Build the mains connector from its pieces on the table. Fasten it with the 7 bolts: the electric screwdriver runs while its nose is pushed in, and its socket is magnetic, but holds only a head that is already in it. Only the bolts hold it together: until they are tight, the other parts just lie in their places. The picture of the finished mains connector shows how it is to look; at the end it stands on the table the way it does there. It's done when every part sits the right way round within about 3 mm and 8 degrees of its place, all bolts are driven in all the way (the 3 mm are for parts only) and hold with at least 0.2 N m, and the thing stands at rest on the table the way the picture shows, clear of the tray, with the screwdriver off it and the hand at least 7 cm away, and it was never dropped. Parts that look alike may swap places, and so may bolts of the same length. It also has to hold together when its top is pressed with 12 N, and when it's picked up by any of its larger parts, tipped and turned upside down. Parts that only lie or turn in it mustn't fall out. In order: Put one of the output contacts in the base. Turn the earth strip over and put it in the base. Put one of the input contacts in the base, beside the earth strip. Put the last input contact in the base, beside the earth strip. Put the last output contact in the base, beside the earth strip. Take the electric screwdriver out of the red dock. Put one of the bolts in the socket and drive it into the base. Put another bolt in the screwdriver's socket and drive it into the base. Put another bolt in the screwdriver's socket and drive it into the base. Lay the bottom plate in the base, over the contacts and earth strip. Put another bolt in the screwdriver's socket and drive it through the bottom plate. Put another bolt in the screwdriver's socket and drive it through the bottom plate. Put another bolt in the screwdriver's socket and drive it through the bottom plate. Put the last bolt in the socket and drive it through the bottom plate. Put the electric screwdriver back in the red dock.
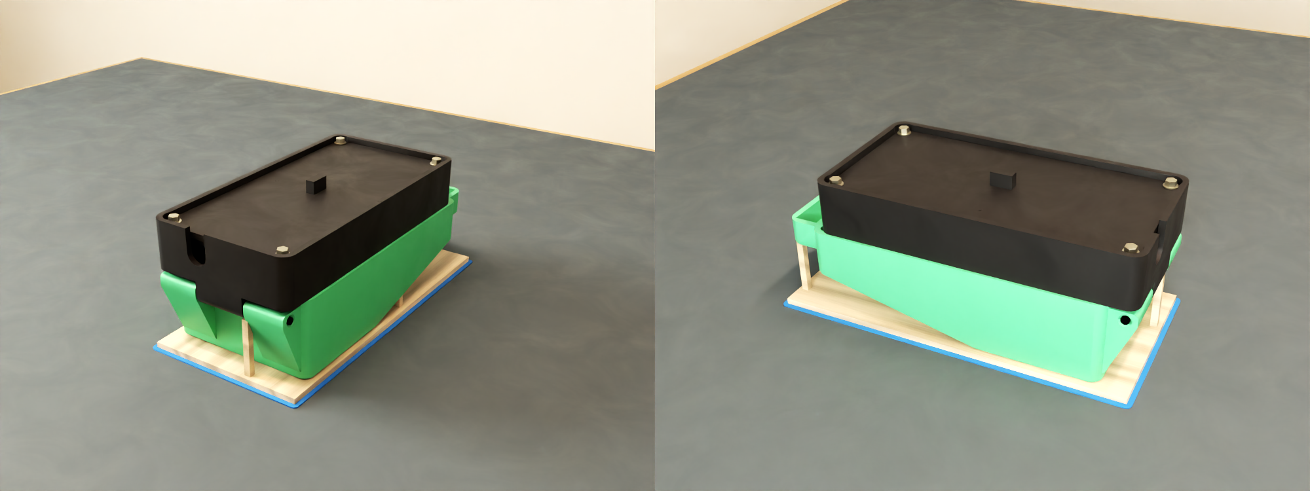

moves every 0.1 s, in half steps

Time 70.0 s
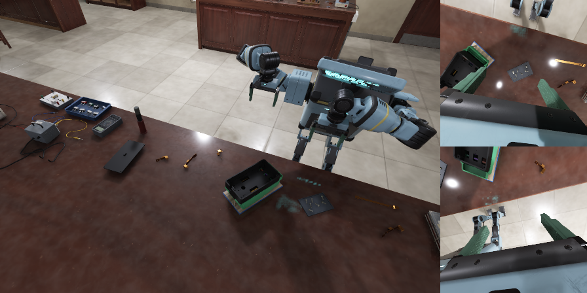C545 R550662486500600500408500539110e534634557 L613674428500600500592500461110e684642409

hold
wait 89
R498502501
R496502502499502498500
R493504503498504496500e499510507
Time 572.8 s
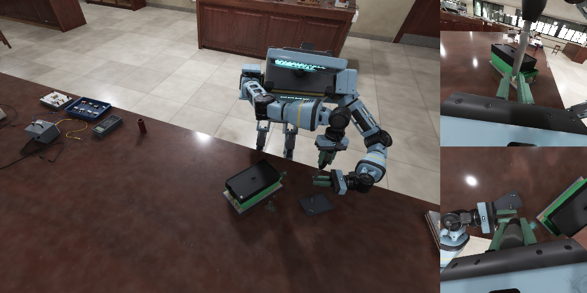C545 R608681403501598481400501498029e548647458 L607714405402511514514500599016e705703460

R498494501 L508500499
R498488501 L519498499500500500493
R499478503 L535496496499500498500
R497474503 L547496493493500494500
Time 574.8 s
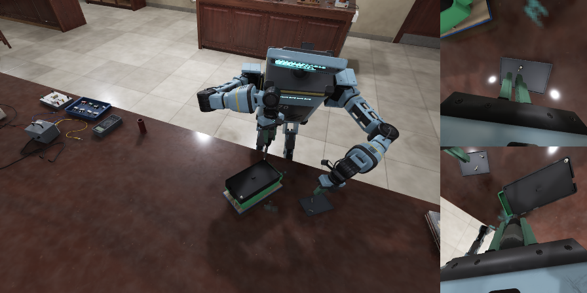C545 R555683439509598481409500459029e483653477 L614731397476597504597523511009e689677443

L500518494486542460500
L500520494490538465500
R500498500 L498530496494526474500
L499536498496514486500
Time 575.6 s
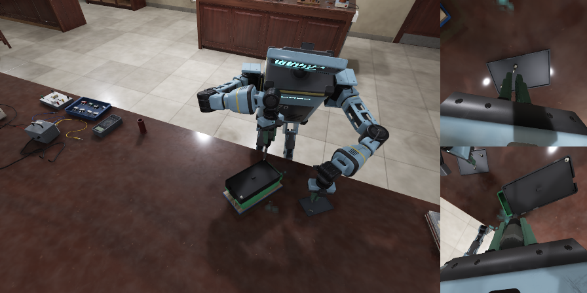C545 R555684439508598481409500459029e483653477 L614741396501600500599500485009e676677440

hold
hold
hold
hold
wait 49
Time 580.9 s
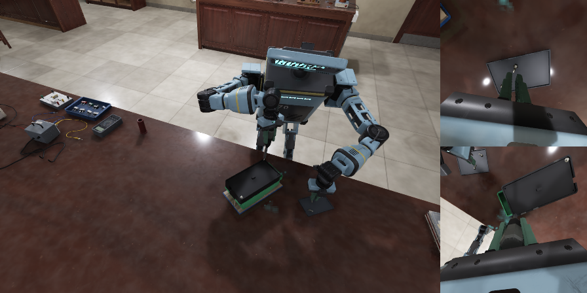C545 R555684439508598481409500459029e483653477 L614741396501600500599500485009e676677440

hold
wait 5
R500502500
R499508498
R501512497
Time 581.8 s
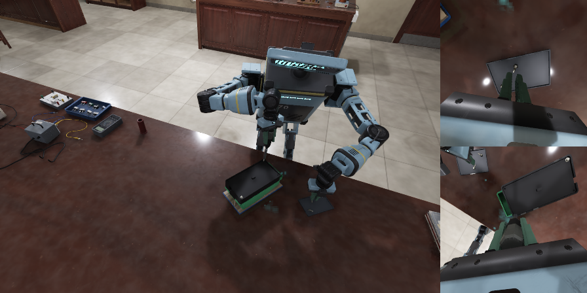C545 R555685438508598481409500459029e483654477 L614741396501600500599500485009e676677440

R502510499
R503508501
R501506502
R500504500
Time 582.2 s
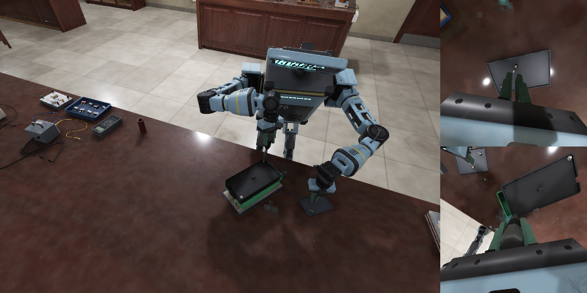C545 R556687438508598481409500459029e483655477 L614741396501600500599500485009e676677440

hold
hold
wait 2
R498502501
R498508501
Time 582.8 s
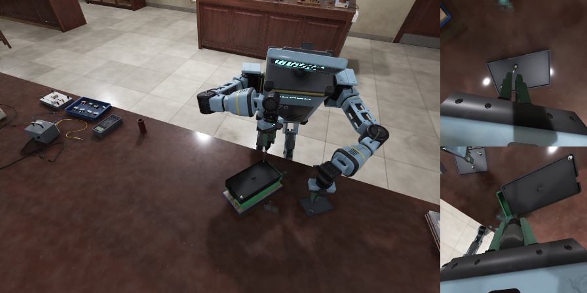C545 R555688438508598481409500459029e482655477 L614741396501600500599500485009e676677440

R500510500
R500512500
R501512502
R500514500
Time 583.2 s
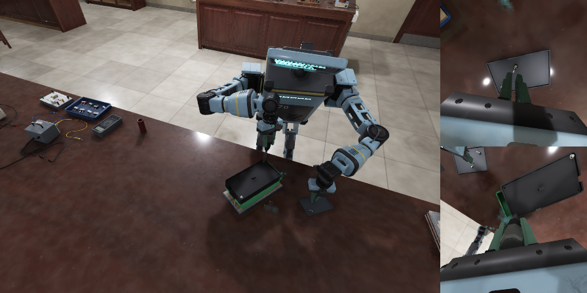C545 R556690438508598481409500459029e482657477 L614741396500600500599500485009e676677440

R500514500 L500502500
hold
hold
hold
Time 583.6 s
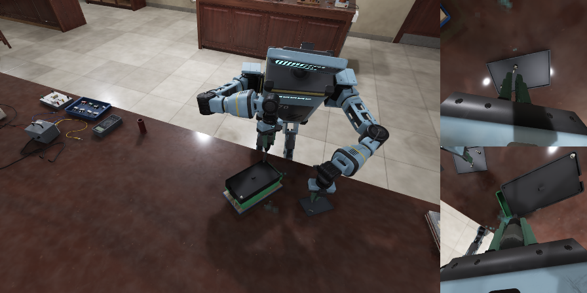C545 R556690438508598481409500459029e482657477 L614741396500600500599500485009e676677440

hold
R500512500e502530495
hold
L499504498
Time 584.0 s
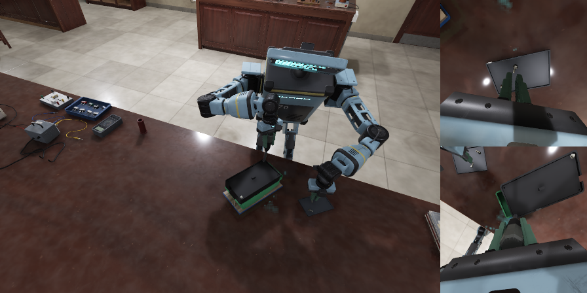C545 R556691438508598481409499459029e483660476 L614741396500600500599500485009e676677440

L499508498
L500512500
L500510500
L499510498
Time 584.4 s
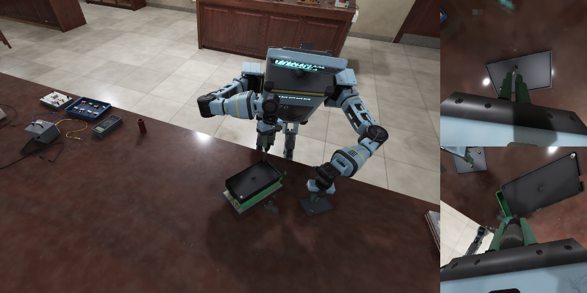C545 R556691438508598481409499459029e483660476 L614743396501600500599500485009e676678440

R500512500 L499512498
L500512500
L500510500
L499510498
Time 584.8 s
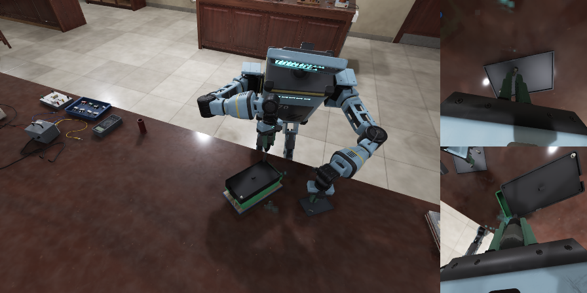C545 R556691438508598481409499459029e483660476 L614746396500600500599500485009e676679440

L499512498
L500512500
R500512500 L501510502
L500506504
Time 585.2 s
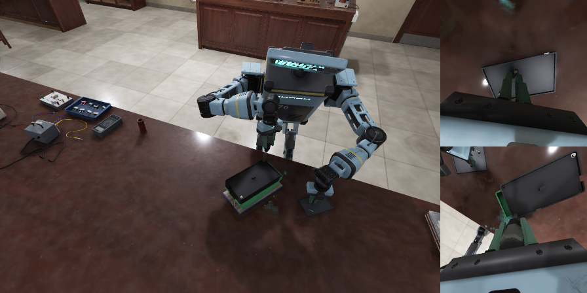C545 R556691438508598481409499459029e483660476 L614748396501600500599499485009e675680440

L502504504
L501506502
L500508500
L500508500
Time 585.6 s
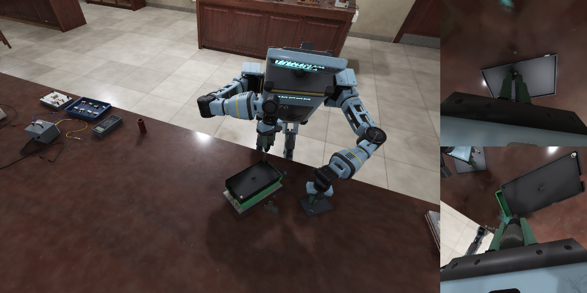C545 R556692438508598481409499459029e483661476 L614749397500600500599500485009e676681440

R500512500
hold
hold
hold
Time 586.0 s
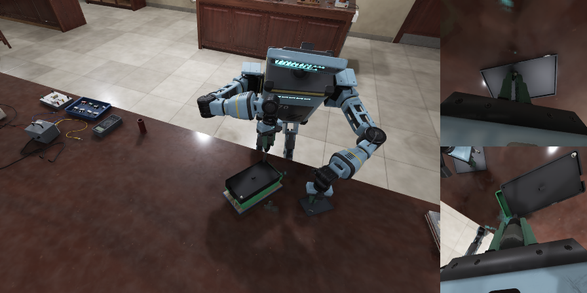C545 R556692438508598481409499459029e483661476 L614749397500600500599500485009e676681440

L500502500500500500491
hold
R500512500
hold
